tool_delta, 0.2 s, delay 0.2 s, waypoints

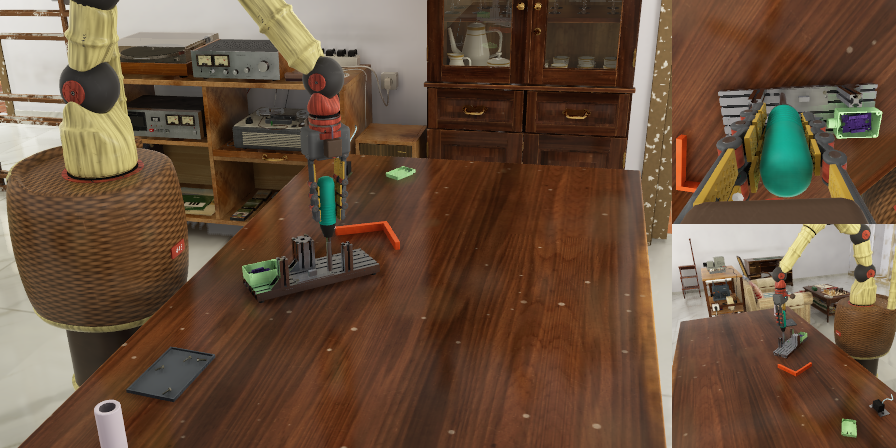R -45 632 1567, -2 100 0, -91 -2 -42, 36. Base. Camera 809, -2 39 92, 100 4 0

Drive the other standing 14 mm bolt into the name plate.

R499501500500500500464 B500500500
